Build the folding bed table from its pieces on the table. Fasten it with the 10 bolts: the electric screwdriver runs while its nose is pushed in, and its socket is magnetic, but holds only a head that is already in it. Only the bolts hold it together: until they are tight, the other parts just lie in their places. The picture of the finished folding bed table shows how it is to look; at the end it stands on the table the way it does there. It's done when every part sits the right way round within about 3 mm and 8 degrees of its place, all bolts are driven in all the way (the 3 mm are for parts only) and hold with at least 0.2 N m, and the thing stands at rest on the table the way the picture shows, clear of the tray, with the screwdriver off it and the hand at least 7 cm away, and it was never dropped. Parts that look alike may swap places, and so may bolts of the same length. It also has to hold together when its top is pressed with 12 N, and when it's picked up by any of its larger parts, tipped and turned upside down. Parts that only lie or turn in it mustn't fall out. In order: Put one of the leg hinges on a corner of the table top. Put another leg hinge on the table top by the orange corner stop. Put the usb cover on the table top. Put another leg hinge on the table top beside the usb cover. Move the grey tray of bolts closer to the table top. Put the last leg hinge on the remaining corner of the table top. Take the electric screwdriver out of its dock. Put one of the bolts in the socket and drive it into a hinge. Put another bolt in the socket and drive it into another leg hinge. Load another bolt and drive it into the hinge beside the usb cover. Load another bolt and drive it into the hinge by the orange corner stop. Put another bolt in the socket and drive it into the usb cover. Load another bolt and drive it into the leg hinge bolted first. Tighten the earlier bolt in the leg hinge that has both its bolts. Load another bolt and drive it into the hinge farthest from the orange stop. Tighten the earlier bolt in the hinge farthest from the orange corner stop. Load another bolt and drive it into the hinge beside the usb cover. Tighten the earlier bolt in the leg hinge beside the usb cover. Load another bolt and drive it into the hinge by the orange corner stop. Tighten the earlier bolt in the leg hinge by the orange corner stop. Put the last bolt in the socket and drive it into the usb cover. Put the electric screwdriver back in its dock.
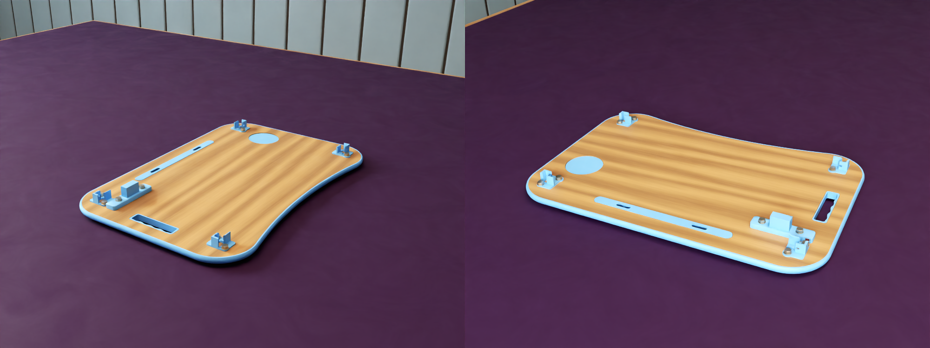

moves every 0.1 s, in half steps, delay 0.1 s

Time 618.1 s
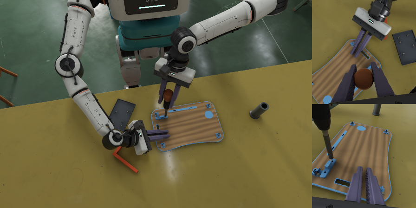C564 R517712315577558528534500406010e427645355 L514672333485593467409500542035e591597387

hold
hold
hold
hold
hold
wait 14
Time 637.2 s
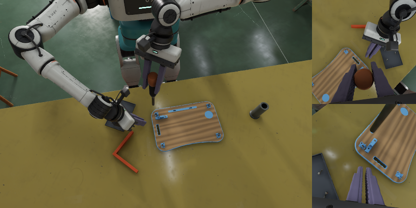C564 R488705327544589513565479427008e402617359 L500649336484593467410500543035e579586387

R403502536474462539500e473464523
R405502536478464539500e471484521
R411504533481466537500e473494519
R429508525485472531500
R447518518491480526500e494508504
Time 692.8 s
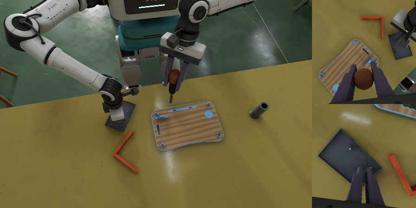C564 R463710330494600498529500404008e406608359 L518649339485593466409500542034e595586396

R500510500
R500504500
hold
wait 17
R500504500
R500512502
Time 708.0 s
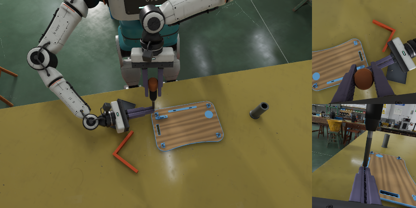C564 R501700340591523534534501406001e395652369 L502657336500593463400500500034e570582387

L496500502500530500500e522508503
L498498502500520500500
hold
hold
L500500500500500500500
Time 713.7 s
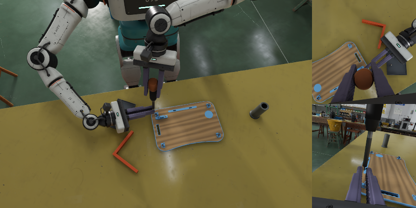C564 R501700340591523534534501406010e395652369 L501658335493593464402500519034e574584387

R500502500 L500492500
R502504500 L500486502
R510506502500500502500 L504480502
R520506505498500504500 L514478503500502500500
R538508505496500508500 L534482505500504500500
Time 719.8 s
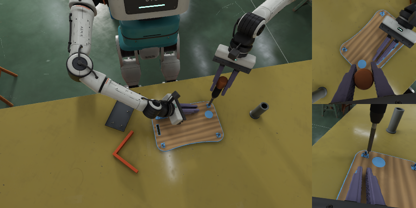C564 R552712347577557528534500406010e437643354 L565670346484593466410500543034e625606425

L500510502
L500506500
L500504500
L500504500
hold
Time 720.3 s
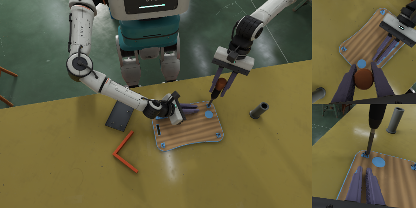C564 R552712347577557528534500406010e437643354 L565672346484593466410500543034e625607425

hold
hold
hold
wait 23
L500500500
L500504500
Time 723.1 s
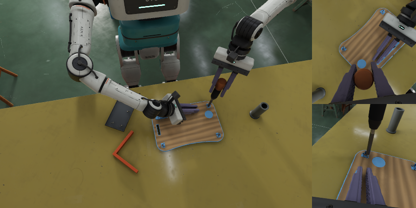C564 R552712347577557528534500406010e437643354 L565672346484593466410500543034e625607425

L500504500
L500504500
L500504500
L500504500
L500502500
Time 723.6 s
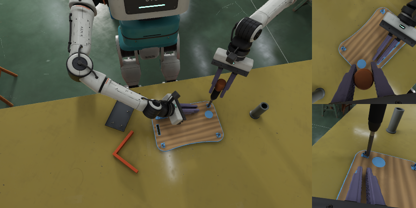C564 R552712347577557528534500406010e437643354 L565674346484593466410500543034e625607424

L500502500
L500502500
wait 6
L500502500
L500504500
L500506500
L500510500
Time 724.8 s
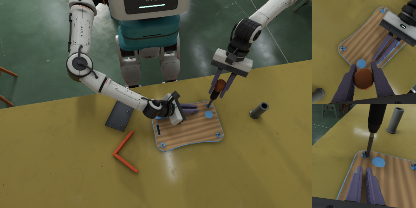C564 R552712347577557528534500406010e437643354 L565675346484593466410501543034e625607424

L500510500
L500510500
hold
hold
hold
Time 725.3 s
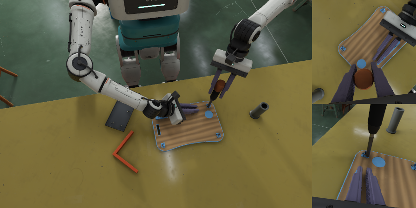C564 R552712347577558528534500406010e437643354 L565675346485593466410501543034e625608424

hold
L502510500
hold
hold
hold
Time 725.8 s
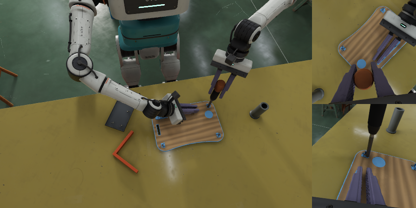C564 R552712347577557528534500406010e437643354 L565675346484593466410501543034e625608424

hold
L500510500
hold
hold
hold
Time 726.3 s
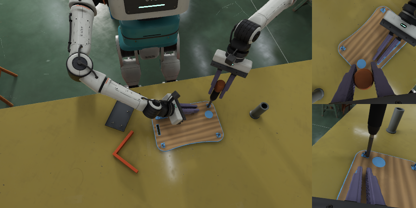C564 R552712347577558528534500406010e437643354 L565676346484593466410501543034e625608424

hold
L500510500
hold
hold
hold
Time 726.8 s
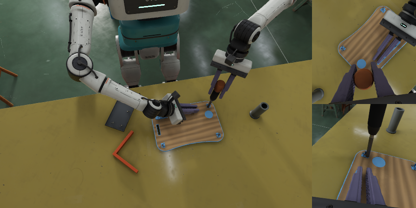C564 R552712347577558528534500406010e437643354 L565676346485593466410501543034e625608424

hold
hold
L500510500
hold
hold
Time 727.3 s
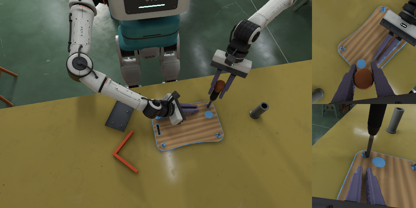C564 R552712347577558528534500406010e437643354 L565676346485593466410501543034e625608424

hold
hold
L500510500
hold
hold
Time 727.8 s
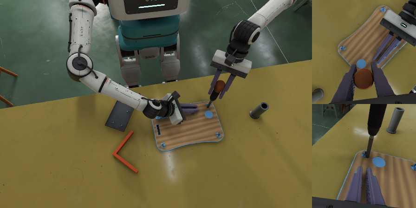C564 R552712347577558528534500406010e437643354 L565676346485593466410501543034e625608424

hold
hold
L500510500
hold
hold
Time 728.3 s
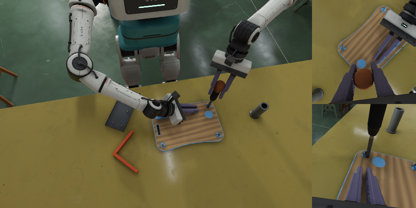C564 R552712347577558528534500406010e437643354 L565676346485593466410501543034e625608424

hold
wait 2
L502504500
L502498500
L500498500
L500502500
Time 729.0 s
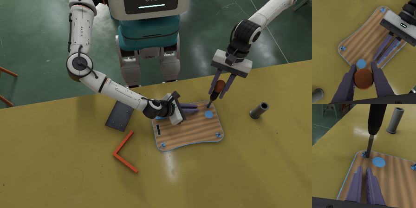C564 R552712347577557528534500406010e437643354 L565676346484593466410500543034e625608424

hold
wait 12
L500500500
L500496500
L500488500
L500480500
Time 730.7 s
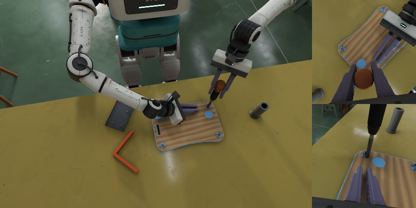C564 R552712347577557528534500406010e437643354 L565676346484593466410501543034e625608424

L502474502
L502482506
L504490512
L507494518
L507498518
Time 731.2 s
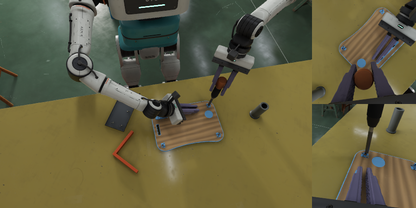C564 R552712347577557528534500406010e437643354 L566672348484593466410500543034e626607426

L505500514e503498514
L504502508
L502504504
L500504500
L500504500
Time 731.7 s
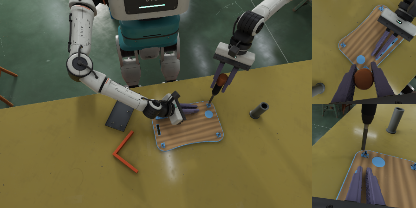C564 R552712347577557528534500406010e437643354 L567672351484593466410500543034e627608429

L500502500
hold
hold
hold
hold
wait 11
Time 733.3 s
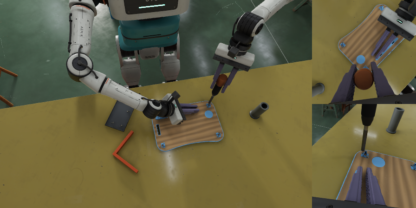C564 R552712347577557528534500406010e437643354 L567673351484593466410500543034e627608429

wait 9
L500502500
L500504500
L500504500
L500502500
L500502500
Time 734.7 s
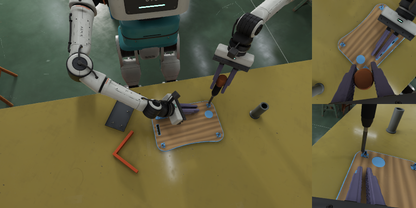C564 R552712347577557528534500406010e437643354 L567674351484593466410500543034e627608429

hold
hold
L500500498
L500502498
L500502498
hold
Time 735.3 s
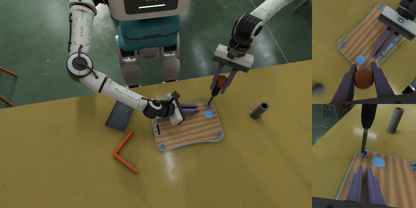C564 R552712347577557528534500406010e437643354 L567674351484593466410500543034e627609429

hold
hold
hold
hold
hold
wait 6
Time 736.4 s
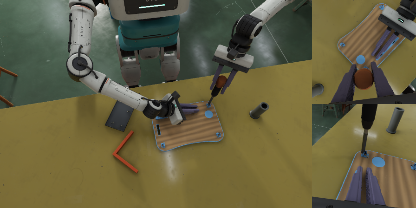C564 R552712347577557528534500406010e437643354 L567675351484593466410500543034e627609429

hold
L500502500
L500506500
L500510502
L500514502
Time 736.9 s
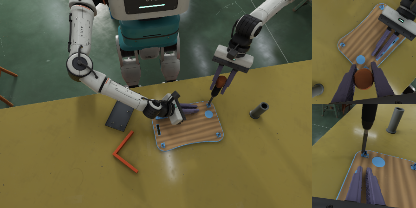C564 R552712347577557528534500406010e437643354 L567675351484593466410501543034e627609429

L500514502
hold
L502512500
hold
L500512500
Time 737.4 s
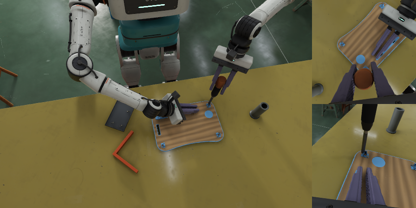C564 R552712347577558528534500406010e437643354 L567676351485593466410501543034e627609428

hold
L500512500
hold
hold
hold
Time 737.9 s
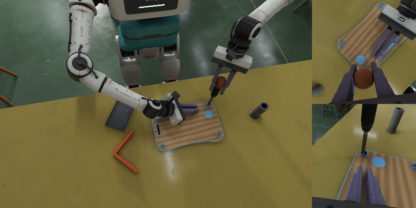C564 R552712347577557528534500406010e437643354 L567676351485593466410501543034e627609428

L502510500
hold
hold
hold
hold
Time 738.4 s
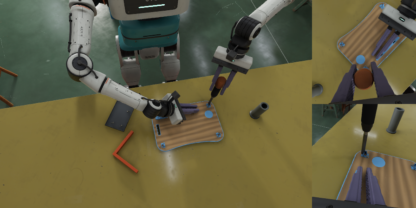C564 R552712347577557528534500406010e437643354 L567676351485593466409500542034e627609429

hold
hold
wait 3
L500508500
L500502502
L500498502
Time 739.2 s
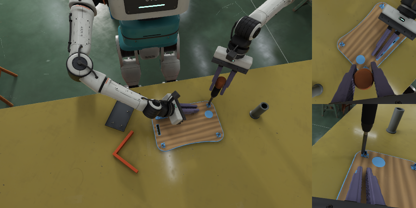C564 R552712347577557528534500406010e437643354 L567676351485593466410501543034e627609428

L502500502
hold
L500502500
hold
hold
